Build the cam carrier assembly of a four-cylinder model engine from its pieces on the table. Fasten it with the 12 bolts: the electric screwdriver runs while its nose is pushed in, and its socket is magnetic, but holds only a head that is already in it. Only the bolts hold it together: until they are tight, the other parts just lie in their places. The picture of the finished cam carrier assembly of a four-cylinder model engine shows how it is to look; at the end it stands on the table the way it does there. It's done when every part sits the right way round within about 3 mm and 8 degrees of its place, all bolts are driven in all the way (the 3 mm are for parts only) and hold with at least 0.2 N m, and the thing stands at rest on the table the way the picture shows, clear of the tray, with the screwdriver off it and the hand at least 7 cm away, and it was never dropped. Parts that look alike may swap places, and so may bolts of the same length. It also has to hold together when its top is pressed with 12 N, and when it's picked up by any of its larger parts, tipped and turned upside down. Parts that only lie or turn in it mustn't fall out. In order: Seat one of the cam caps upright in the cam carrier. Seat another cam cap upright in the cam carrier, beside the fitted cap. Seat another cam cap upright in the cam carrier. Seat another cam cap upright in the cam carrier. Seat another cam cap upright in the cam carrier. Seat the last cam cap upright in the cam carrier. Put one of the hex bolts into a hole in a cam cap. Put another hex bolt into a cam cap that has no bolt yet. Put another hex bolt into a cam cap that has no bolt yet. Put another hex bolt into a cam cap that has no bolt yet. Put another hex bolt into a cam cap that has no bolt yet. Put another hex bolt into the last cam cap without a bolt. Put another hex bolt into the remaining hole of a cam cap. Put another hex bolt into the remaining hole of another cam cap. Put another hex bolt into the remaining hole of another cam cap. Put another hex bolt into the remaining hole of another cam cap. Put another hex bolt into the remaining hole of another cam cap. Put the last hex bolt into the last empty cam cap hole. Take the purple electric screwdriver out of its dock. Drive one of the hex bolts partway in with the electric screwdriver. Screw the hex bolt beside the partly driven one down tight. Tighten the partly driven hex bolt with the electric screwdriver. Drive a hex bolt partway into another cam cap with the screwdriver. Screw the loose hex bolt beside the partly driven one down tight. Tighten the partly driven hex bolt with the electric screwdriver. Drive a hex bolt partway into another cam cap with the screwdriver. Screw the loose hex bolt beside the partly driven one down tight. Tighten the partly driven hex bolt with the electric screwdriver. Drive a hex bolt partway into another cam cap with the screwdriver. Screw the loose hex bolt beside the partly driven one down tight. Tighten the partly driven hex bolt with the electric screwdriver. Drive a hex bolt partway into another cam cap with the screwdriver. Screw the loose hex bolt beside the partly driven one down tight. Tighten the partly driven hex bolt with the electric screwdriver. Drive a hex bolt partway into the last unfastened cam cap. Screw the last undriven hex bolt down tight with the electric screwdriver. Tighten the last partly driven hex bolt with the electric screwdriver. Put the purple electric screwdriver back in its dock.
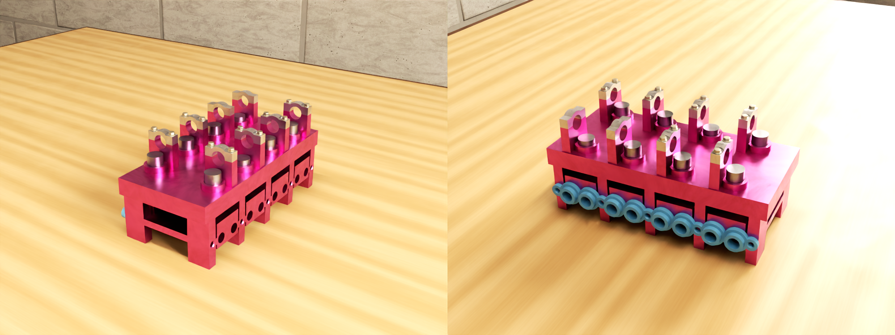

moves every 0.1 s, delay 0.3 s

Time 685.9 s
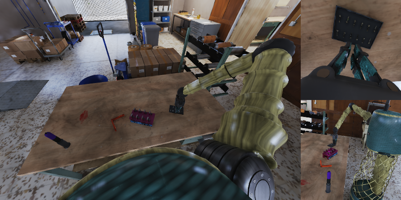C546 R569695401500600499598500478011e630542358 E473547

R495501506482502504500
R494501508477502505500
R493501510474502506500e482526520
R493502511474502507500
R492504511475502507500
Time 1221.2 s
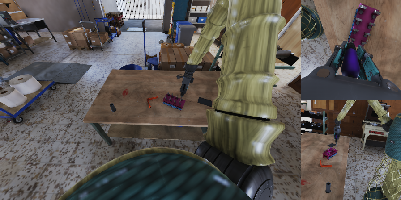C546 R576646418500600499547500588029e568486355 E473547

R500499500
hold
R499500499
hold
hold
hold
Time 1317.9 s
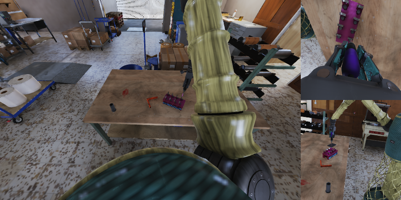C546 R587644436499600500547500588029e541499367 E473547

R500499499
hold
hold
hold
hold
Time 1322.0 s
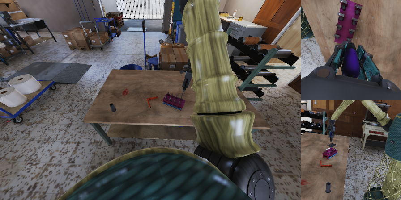C546 R586646438499600500547500588029e541501368 E473547

hold
R499499499
hold
hold
R500500499
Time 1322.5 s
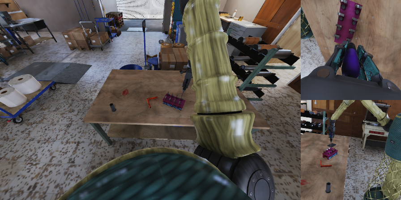C546 R587647438499600500547500588029e541502369 E473547

hold
hold
hold
hold
hold
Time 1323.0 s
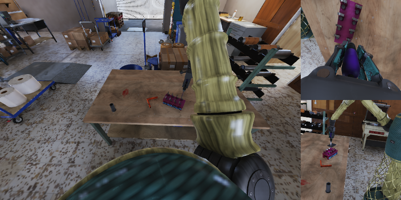C546 R587647438499600501547500588029e541502369 E473547

hold
hold
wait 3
R499500500500502500500
R499500500500505500500
R500500500500507500500
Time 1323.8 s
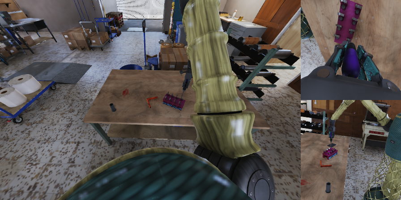C546 R587647438499600501547500588029e541502369 E473547

R500500500500507500500
R500500500500507500500
R500500500500507499500
R501501500500507499500
R500501500500508499500
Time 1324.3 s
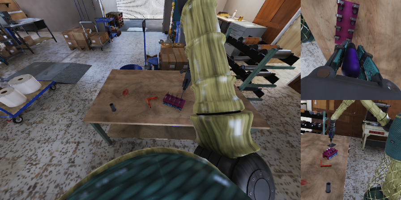C546 R587647439499600500558501582029e539503369 E473547

R500500500500508500500
R500499499500507500500
R500499499500506500500
hold
hold
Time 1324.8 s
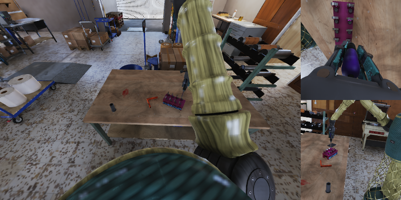C546 R587647439499600501567500574029e537504370 E473547

hold
hold
hold
hold
hold
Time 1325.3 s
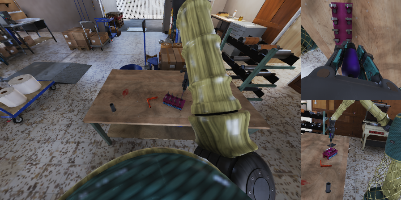C546 R587647439499600501570500572029e536504370 E473547

hold
hold
R499501499
R499502499
R500503499
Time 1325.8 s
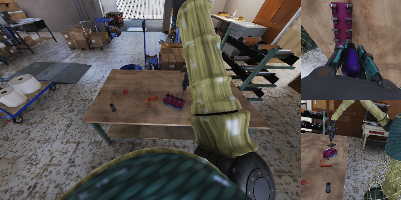C546 R587647439499600501570500572029e536504370 E473547

R500503500
hold
R500503499
R500503499
R499503499
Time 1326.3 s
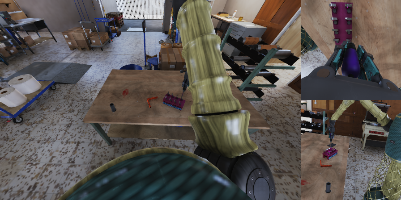C546 R587647439499600501569500572029e536505370 E473547

hold
R500504500
hold
R500504499
hold
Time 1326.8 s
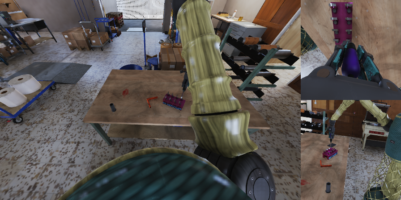C546 R587648439499600501569500572029e536505370 E473547

hold
hold
hold
hold
hold
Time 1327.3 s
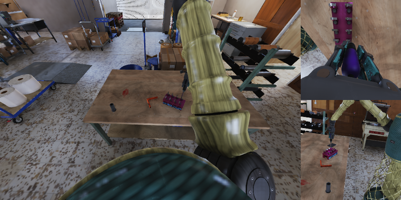C546 R587648439499600501570500572029e537505371 E473547

Re503501501
hold
hold
hold
hold
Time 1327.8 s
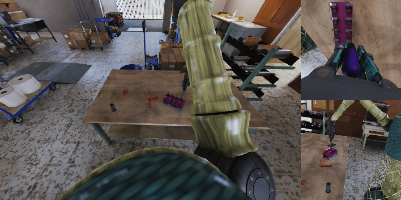C546 R587648439499600501569500572029e538505370 E473547

hold
hold
hold
hold
hold
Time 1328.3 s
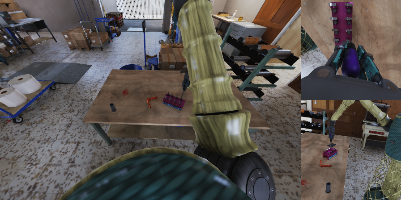C546 R587648439499600501569500572029e538505370 E473547

hold
hold
hold
hold
hold
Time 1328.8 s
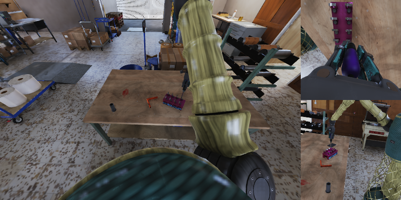C546 R587648439499600501569500572029e538505370 E473547

hold
hold
hold
hold
R500500500
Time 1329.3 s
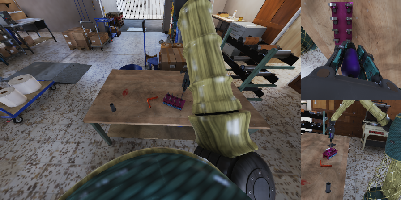C546 R587648439499600501569500572029e538505370 E473547

R500497500
R499494498500497499500
R499490496500493499500
R499487494500488499500
R499489493500485500500
R499494494500486500500
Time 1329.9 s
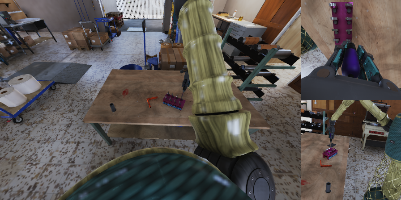C547 R587647438499600501566500575029e537503368 E473547

R500497496500488500500
R500499497499492500500
hold
R499497499500500500500
R499498499
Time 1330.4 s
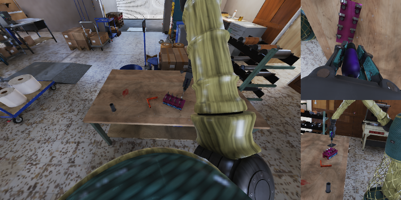C546 R587644436499600501548500588029e541499366 E473547

hold
hold
hold
hold
hold
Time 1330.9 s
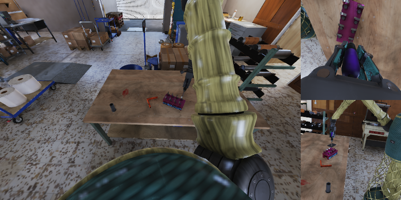C546 R587644436499600500547500588029e541499367 E473547

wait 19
R498498498
R495499496
R493500494
R493501494
R495501497
R497501499
